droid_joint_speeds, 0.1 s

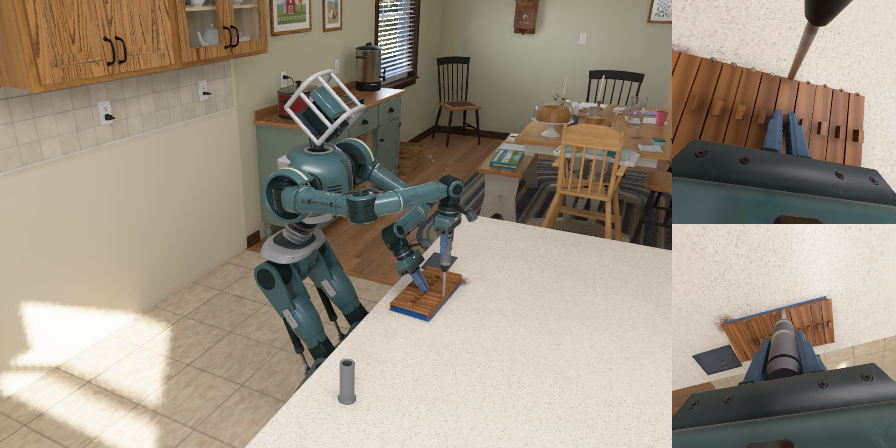R joints 97 15 -90 72 -84 94 61, 531 -51 208, 1 0 -100, -6 -100 0, 33. L joints 64 9 -90 100 -152 89 88, 464 -49 47, 59 -2 -81, -4 -100 0, 7. Torso joints 341. Base. Camera 1035 -1652 985, -45 80 -39, 87 49 0

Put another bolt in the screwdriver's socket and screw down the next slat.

[0.00, 0.00, 0.00, 0.00, 0.00, 0.00, 0.00, 1.00, 0.00, 0.00, 0.00, 0.00, 0.00, 0.00, 0.00, 1.00, 0.000, 0.000, 0.000, 0.00]
